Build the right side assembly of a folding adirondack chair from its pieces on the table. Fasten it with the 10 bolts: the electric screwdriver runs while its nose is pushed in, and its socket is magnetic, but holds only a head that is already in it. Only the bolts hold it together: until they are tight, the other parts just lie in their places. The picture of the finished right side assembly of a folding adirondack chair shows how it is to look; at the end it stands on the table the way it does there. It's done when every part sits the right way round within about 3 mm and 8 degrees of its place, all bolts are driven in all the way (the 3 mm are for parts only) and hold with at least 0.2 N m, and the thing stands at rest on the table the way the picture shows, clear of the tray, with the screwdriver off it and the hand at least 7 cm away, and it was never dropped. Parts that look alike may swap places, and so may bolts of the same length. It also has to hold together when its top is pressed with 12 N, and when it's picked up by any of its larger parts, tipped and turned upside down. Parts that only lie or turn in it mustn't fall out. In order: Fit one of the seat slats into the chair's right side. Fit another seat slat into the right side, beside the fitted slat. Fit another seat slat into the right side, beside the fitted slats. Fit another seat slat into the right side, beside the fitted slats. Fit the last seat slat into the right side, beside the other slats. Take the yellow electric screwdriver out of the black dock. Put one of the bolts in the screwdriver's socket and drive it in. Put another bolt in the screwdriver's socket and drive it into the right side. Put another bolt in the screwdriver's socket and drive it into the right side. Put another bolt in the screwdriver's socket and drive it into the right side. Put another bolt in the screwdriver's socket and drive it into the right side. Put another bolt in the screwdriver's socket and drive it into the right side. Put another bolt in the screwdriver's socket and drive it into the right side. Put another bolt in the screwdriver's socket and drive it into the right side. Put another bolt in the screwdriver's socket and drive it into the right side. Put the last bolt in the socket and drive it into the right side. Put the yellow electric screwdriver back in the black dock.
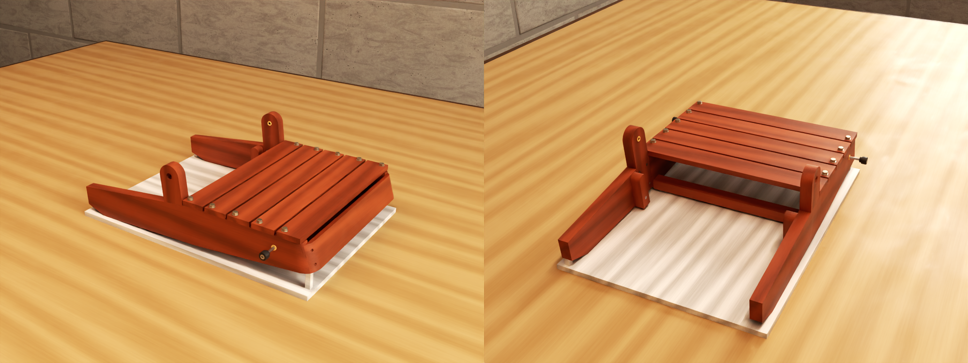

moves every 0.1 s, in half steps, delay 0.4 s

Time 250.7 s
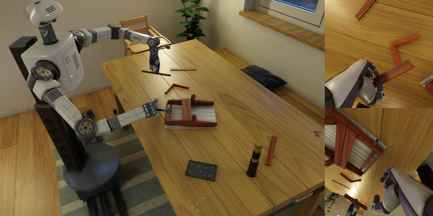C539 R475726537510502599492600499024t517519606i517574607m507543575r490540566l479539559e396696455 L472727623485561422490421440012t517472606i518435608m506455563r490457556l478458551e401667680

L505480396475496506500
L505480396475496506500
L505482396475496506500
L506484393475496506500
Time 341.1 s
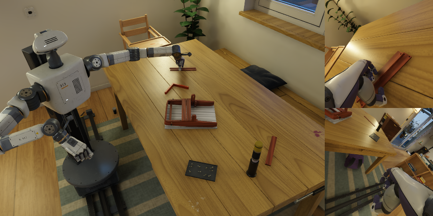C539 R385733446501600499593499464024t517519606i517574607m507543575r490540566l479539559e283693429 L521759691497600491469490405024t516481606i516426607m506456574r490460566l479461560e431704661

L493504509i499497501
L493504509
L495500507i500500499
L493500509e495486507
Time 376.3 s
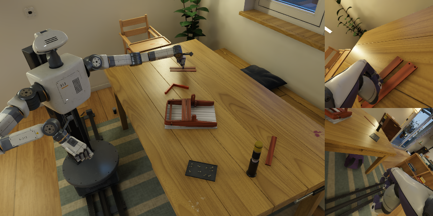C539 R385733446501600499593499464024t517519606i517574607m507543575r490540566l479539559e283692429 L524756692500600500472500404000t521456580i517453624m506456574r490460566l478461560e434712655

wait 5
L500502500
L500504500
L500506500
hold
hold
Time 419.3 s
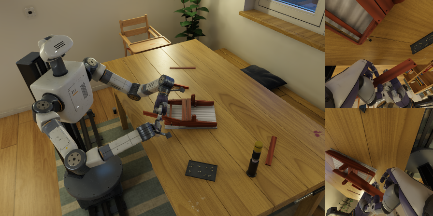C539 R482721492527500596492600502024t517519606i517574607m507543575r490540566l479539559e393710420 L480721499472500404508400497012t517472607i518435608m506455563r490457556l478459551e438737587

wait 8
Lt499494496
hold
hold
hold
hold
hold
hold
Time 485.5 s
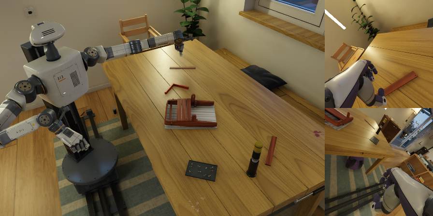C539 R382723451500600500593500464022t517521606i517573607m507544574r490541566l478539559e281692435 L522729696500600500488500401028t516483607i516423608m506456574r490460566l478461560e436689659

R500512500 L500512502
R500514500 L500514500e500516500
R500510500 L500510500
R500508500 L500510500
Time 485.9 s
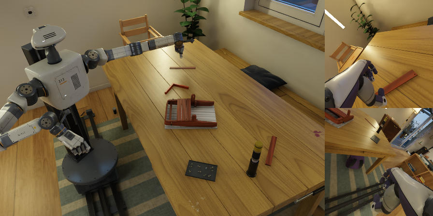C539 R382728451500600500593500464022t517521606i517573607m507544574r490541566l478539559e281696435 L522733696500600500488500401028t516483607i516423608m506456574r490460566l478461560e436694660

R500504500 L500504500
hold
hold
hold
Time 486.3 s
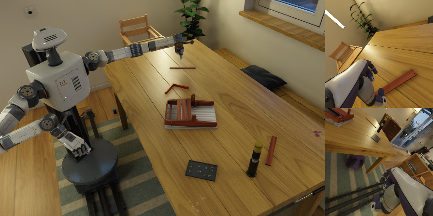C539 R382730451500600500593500464022t517521606i517573607m507544574r490541566l478539559e281700435 L522736696500600500488500401028t516483607i516423608m506456574r490460566l478461560e436696660

L500502500
hold
hold
hold
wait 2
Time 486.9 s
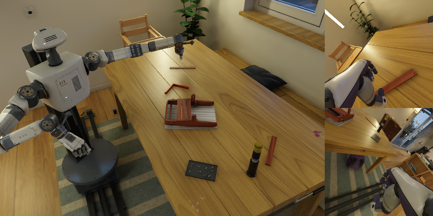C539 R382731451500600500593500464022t517521606i517573607m507544574r490541566l478539559e281700435 L522736696500600500488500401028t516483607i516423608m506456574r490460566l478461560e436696660

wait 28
Lt500498499i500501499
Lt500496499i500504499m500500499r500500499l501500499
L500502498t501493499i501506499m500500497r500500497l501500497
Lt501493499i501506498
Lt500501500i500499500m500500501r500500501l500500501
Lm500500503l500500502
hold
hold
hold
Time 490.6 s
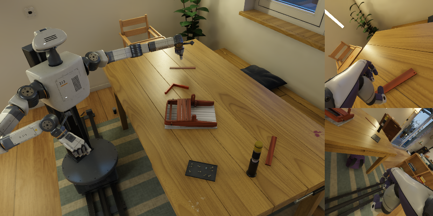C539 R382731451500600500593500464022t517521606i517573607m507544574r490541566l478539559e281700435 L522737696500600500488500401019t517477606i517429606m506456572r490460564l479461558e436696660

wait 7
L502506502
L502516502
L504536499
L504556499
L504572497
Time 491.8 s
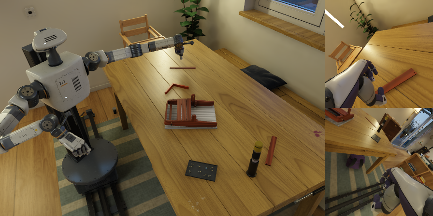C539 R382731451500600500593500464022t517521606i517573607m507544574r490541566l478539559e281700435 L522737696500600500488500401024t516480606i517426607m506456574r490460566l479461559e436696660

L502576500
L502570500
L500554502
L500540500
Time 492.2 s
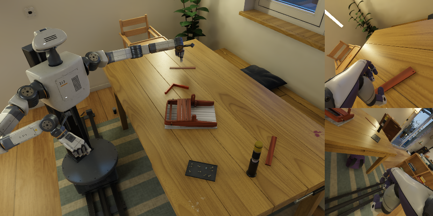C539 R382731451500600500593499464022t517521606i517573607m507544574r490541566l478539559e281700435 L522743696500600500488500401024t516480606i517426607m506456574r490460566l479461559e436699659

L500526502
L500520500
L500514500
L500512500
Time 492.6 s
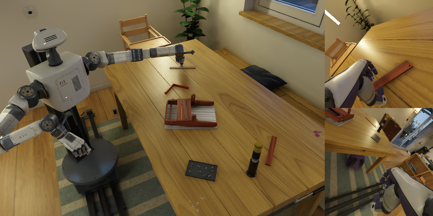C539 R382731451500600500593500464022t517521606i517573607m507544574r490541566l478539559e281700435 L523757696500600500488500401024t516480606i517426607m506456574r490460566l479461559e437704656

L500510502
hold
L500508502i500499501
hold
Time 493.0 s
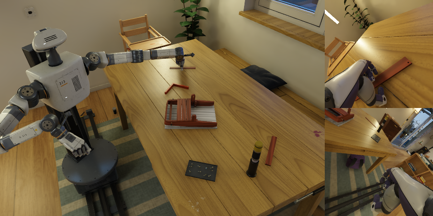C539 R382731451500600500593500464022t517521606i517573607m507544574r490541566l478539559e281700435 L523761696500600500488500401024t516480606i517426607m506456574r490460566l479461559e438705655

Lt501501501
Li499499502
Li499498502
hold
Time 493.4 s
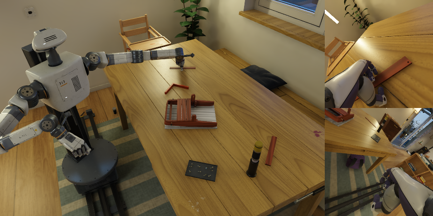C539 R382731451501600500593499464022t517521606i517573607m507544574r490541566l478539559e281700435 L523762696500600500488500401024t516480606i517426607m506456574r490460566l479461559e438706654

hold
Lt501500501i500499502
Lt500499500i500501501
Lt500495499i500505499m500500498r500500498l500500498
Lt501491498i501508498m500500497r500500497
Li501508498m500500497l501500497
L500506500t501491499i501506499m500500497r500500497
L500504502i501504499m500500497r500500497l501499497
Lt501494499i501504499m500500497
Lt501493499i501506499m500500497r500500497l500500498
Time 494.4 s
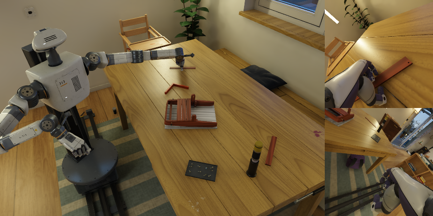C539 R382731451501600500593499464022t517521606i517573607m507544574r490541566l478539559e281700435 L523762697500600500488500401020t516478605i517431606m506456573r490460564l479461558e438706654

Lt501492499i501507499m500500497l500500498
Lt501493498m500500497r500499497l500500498
Lm500500497l500499498
Li501507497m500500497
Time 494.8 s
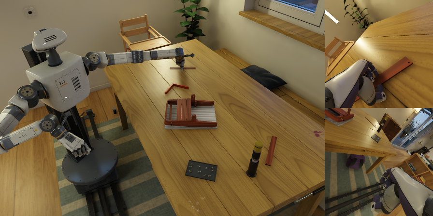C539 R382731451501600500593499464022t517521606i517573607m507544574r490541566l478539559e281700435 L523762696500600500488500401013t517473605i518435606m506456569r490460561l479460555e438706654

Lm500499498r499499499l500499499
hold
Lm500499499r500499499l500499499
Lr500499499
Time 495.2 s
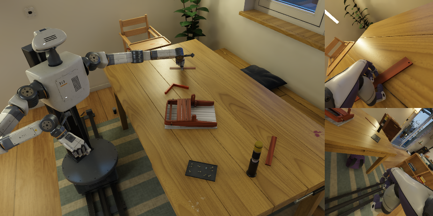C539 R382731451501600500593499464022t517521606i517573607m507544574r490541566l478539559e281700435 L523762696500600500488500401012t517473606i518435607m506456565r490459558l479460552e438706654

hold
Lr500499499
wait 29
L500506502
L500504502
L500498502
L500488502
L500476502
L500466500
L499462496
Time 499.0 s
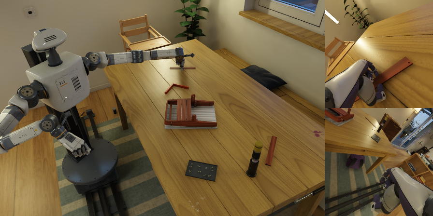C539 R382731451501600500593499464022t517521606i517573607m507544574r490541566l478539559e281700435 L523762696500600500488500401013t517472606i518435607m506455563r490457556l478458551e438706654

L502464486500504500500
L501464471500508500500
L502466449500514500500
L500468427500520500500
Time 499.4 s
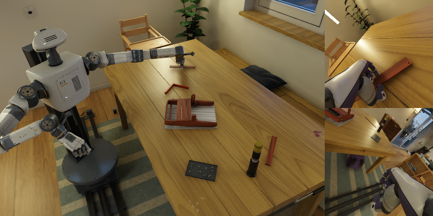C539 R382731451500600500593500464022t517521606i517573607m507544574r490541566l478539559e281700435 L523758697500600500488500401013t517472606i518435607m506455563r490457556l478458551e437704656

L500472407498526500500
L498472395498530500500
L497470389498532500500
L493470390500532502500
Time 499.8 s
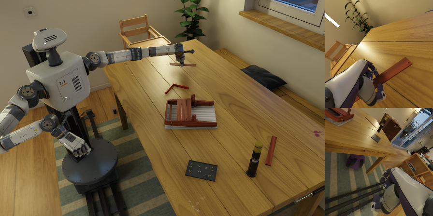C539 R382731451500600500593500464022t517521606i517573607m507544574r490541566l478539559e281700435 L523751691500600501483501401013t517472606i518435607m506455563r490457556l478458551e435702660

L491474388498534500500
L490476390498534500500
L488478393498534500500
L486478393500534502500
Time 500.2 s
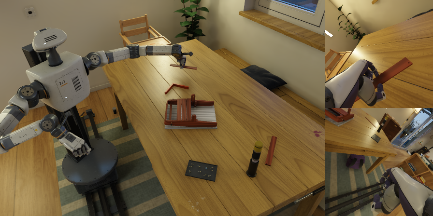C539 R382731451500600500593500464022t517521606i517573607m507544574r490541566l478539559e281700435 L523745672501600501465501406012t517472606i518435607m506455563r490457556l478458551e431699664

L484478391500534500500
L481476390498536500500
L479476390498536500500
L476476393500536502500
